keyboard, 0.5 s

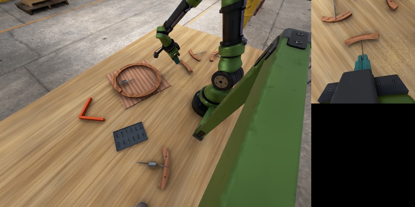R 139 452 630, 48 85 20, 38 0 -93, 4. Camera 534, 0 83 55, 100 0 0

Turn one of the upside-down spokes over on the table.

> a17 f53 s7 k5 j12 z2
